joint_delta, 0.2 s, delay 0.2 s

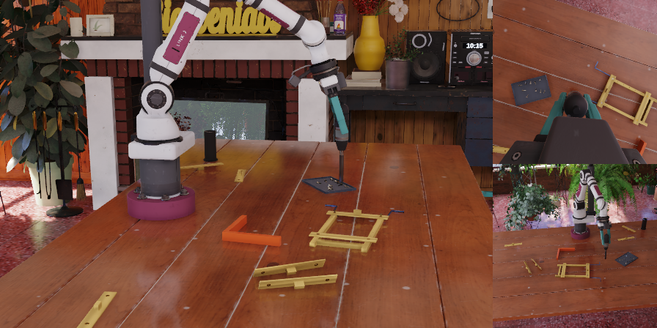R joints -18 21 102 -14 45 -5, 441 135 200, 30 7 -95, 23 -97 0, 33. Camera 556 -1611 514, -20 95 -23, 98 20 -1

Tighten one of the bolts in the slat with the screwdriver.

R603478551512460491468
